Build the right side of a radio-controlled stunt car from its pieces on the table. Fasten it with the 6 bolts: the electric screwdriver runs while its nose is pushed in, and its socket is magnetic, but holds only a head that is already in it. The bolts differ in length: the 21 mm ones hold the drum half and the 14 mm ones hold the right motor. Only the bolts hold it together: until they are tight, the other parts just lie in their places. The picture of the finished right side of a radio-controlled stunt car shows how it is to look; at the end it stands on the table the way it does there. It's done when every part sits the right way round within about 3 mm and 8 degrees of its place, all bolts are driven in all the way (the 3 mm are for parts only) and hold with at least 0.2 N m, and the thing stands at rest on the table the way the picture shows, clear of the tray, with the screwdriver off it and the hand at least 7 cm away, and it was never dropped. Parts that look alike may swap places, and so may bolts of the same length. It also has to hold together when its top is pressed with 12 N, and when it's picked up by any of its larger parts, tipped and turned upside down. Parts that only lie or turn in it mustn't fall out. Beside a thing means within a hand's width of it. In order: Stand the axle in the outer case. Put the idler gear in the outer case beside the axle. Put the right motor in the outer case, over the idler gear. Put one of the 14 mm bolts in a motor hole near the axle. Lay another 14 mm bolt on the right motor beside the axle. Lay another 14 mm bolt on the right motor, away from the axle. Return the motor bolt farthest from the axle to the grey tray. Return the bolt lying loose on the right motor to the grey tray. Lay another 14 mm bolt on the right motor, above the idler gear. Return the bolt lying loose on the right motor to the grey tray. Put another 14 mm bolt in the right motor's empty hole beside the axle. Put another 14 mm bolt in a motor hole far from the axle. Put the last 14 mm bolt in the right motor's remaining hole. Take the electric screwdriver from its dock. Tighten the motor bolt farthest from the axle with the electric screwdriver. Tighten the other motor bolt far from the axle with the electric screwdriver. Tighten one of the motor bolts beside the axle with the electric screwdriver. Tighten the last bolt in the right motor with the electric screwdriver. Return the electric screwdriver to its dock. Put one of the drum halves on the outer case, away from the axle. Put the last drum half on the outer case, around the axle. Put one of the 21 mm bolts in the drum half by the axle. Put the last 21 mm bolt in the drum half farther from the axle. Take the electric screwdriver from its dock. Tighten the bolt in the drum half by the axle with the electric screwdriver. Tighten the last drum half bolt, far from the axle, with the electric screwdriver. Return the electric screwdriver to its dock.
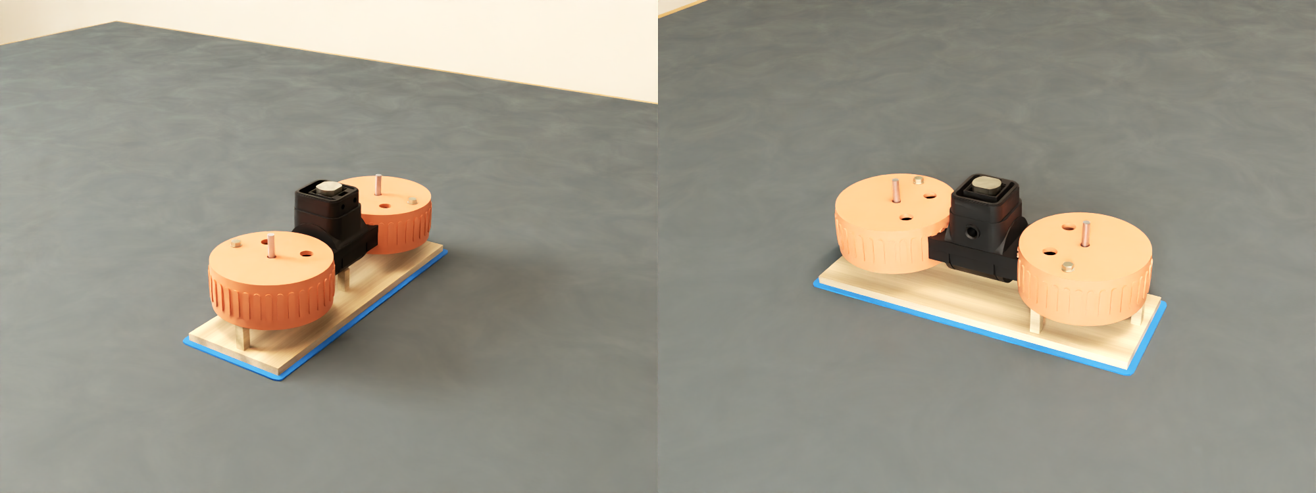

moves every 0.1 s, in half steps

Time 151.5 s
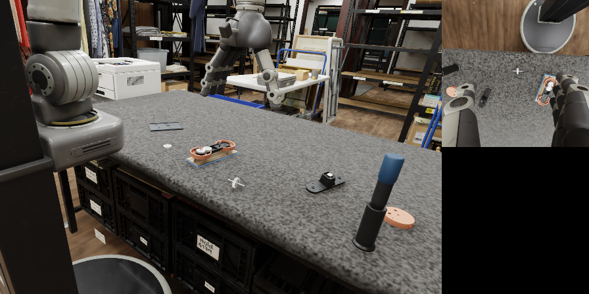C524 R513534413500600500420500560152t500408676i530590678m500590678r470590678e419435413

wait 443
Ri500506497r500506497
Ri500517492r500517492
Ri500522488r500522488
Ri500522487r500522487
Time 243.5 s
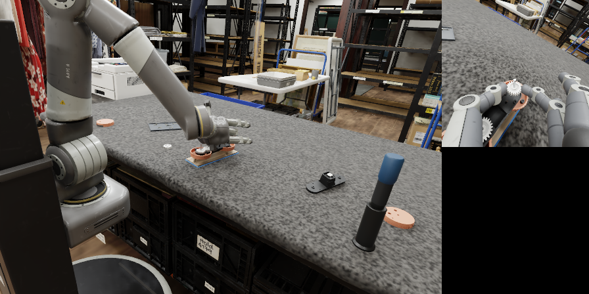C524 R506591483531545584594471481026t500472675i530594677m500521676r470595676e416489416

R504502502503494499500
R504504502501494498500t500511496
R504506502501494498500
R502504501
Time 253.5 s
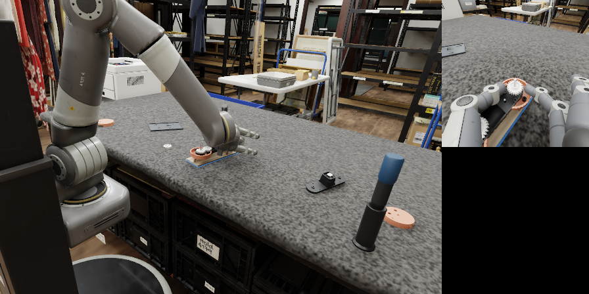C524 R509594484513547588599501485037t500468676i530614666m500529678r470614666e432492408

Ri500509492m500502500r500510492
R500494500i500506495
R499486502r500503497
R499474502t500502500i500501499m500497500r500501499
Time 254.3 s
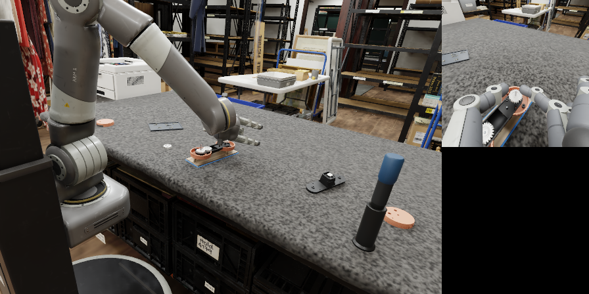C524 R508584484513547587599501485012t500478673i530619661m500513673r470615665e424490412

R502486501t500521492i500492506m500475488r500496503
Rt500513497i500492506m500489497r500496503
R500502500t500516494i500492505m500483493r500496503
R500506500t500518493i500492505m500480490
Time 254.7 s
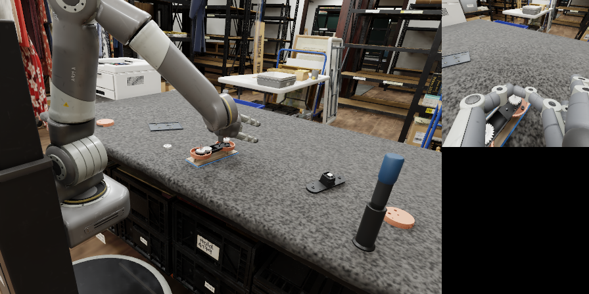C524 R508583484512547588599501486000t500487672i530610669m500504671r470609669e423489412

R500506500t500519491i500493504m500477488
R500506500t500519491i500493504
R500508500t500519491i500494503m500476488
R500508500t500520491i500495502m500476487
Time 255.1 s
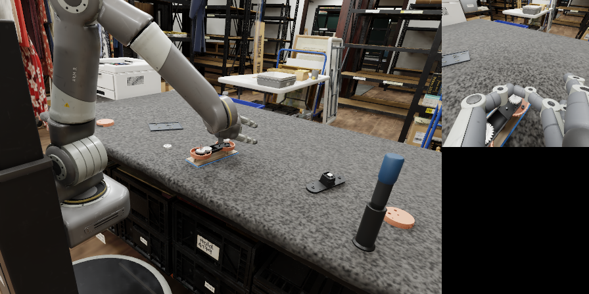C524 R508584484512547588599501486000t500487673i530601674m500504672r470608670e424490412

R500508500i500496502
R500508500t500521490i500496502m500475486
R500510500i500496501
R500510500t500521489m500474485
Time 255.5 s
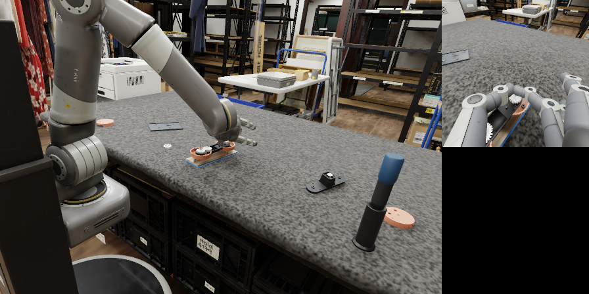C524 R508586484512547588599501486000t500487673i530595676m500504672r470608670e425490411

R500510500i500499500
R500510500
R498510499
R500510500
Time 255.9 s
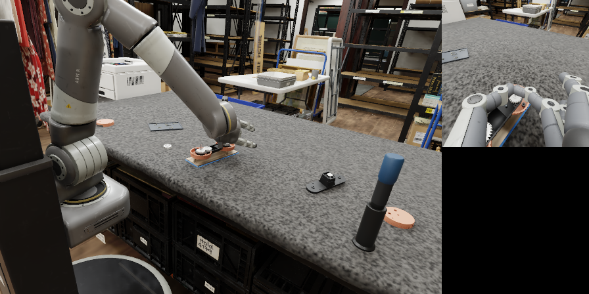C524 R508588484512547588599501486000t500487673i530594676m500504672r470608670e427490411

R502510501
R502508501
R499506502
hold
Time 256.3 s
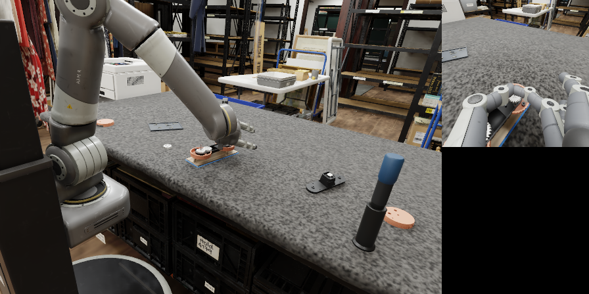C524 R509589484512546588599501486000t500489673i530594676m500503672r470608670e428490410

Rt500520490
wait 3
Rt500521489
R497504501m500474485
R497502501t500520490
R497496501t500515493i500507497m500482491r500504497
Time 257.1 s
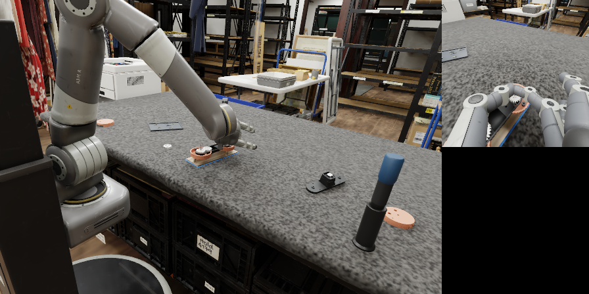C524 R508589484512546588599501486000t500489673i530595676m500504672r470608670e428490410

R499492502t500502499i500516491m500498500r500506496
R499488502t500485502i500522487m500520505r500513490
R500486500t500492502i500517489m500514505
R500490500t500486502i500513491m500519504r500508493
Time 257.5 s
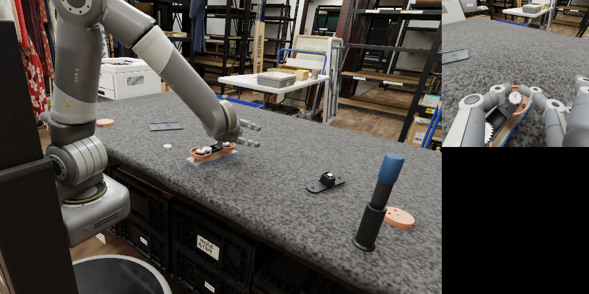C524 R508587484512547588599501486014t500480675i530617663m500517677r470618663e426490411

R500494500t500486501i500510492m500515502r500505496
Rr500505496
Rm500506500r500508493
Ri500501499r500505496
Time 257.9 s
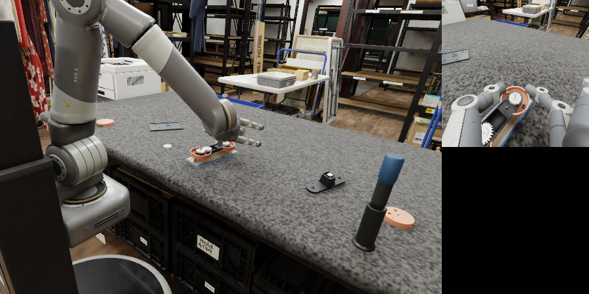C524 R508586484512547588599501486039t500468676i530625657m500530678r470624658e425490411

hold
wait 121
Rt500498501m500502501
Rt500485505m500516504
Rt500463506m500536505
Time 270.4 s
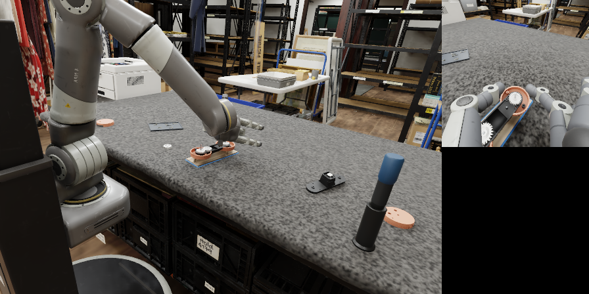C524 R508586484512547588599501486048t500464678i530625657m500535680r470625657e425490411

Rt500450501m500545501
Rt500456496m500543496
Rt500474494m500527494
Rt500484495m500513496
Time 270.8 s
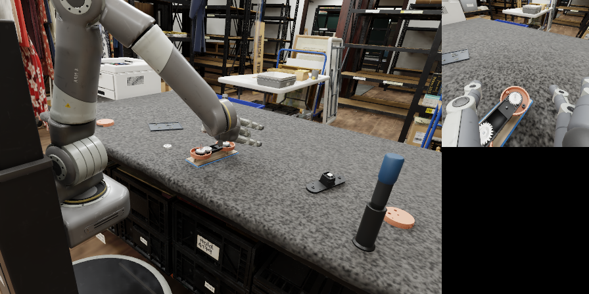C524 R508586484512547588599501486148t500414679i530625657m500586680r470625657e425490411

hold
Rt500496498
hold
hold
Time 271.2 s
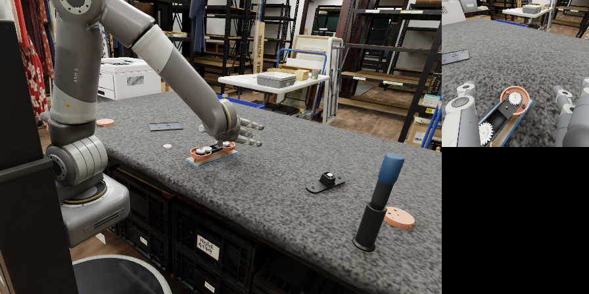C524 R508586484512547588599501486152t500408676i530625657m500590678r470625657e425490411

hold
hold
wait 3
R500494500
R500488500t500501500m500499500
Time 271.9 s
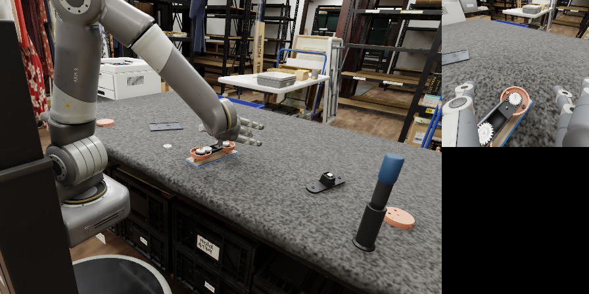C524 R508585484512547588599501486152t500407676i530625657m500590678r470625657e425490412

R500482500497500501500
R499478502495500502500t500504500m500496500
R497474505490498501500t500503501m500496501
R492476510487496502500t500510504i500495504m500484505r500496503
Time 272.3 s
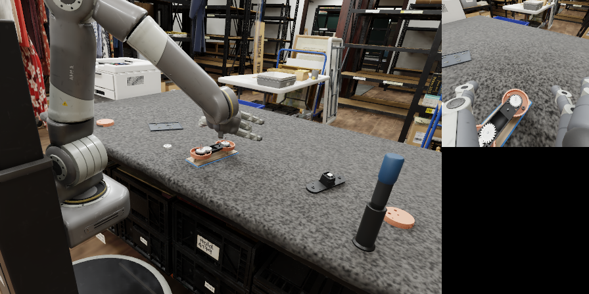C524 R508580485511552585599501486151t500411676i530624657m500585679r470624657e420489414

R490480515480494503500t500520505i500493506m500469506r500493506
R485486519476494503500t500522505i500492506m500466505r500493506
R483494523471494502500t500524504i500492506m500466501r500492506
R482500524467492502500t500518501i500492506m500477498r500492506
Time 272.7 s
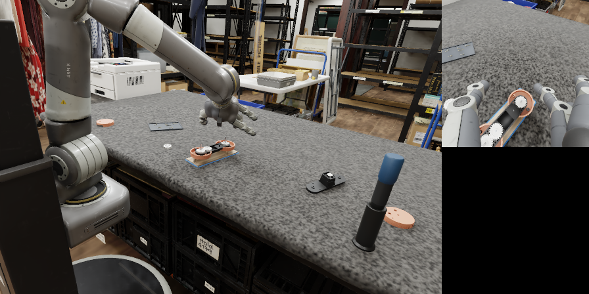C524 R504579489506567574600501491087t500435682i530615665m500545684r470615665e414488417

R482504524465492501500t500516498i500492505m500483496r500492506
R480506523467492502500t500521494i500492505m500478489r500492505
R479506525467492502500t500527491i500492505m500478489r500492505
R479506525465492501500t500524492i500492505r500492505
